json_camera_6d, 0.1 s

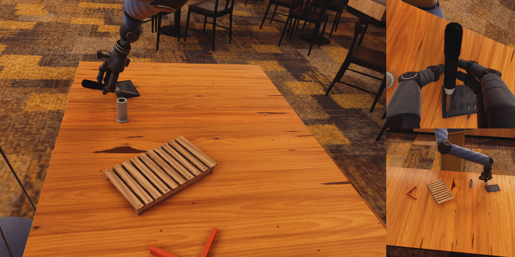R -366 -173 1282, -50 70 50, -36 -70 62, 23, tips 0 -23 175, 15 22 177, -15 22 177. Base. Camera 708, 10 -81 -58
{"arm": {"position": [-0.366, -0.173, 1.282], "rotation": [-0.786, -0.127, -0.605, -0.361, -0.699, 0.617], "gripper": 0.023, "thumb": [0.000, -0.023, 0.175], "index": [0.015, 0.022, 0.177], "middle": [-0.015, 0.022, 0.177]}, "base": [0.000, 0.000, 0.000]}

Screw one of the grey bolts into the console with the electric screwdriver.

{"arm": {"position": [-0.365, -0.174, 1.281], "rotation": [-0.786, -0.128, -0.605, -0.361, -0.699, 0.617], "gripper": 0.008, "thumb": [0.000, -0.003, 0.168], "index": [0.015, 0.008, 0.173], "middle": [-0.015, 0.007, 0.172]}, "base": [0.000, 0.000, 0.000]}
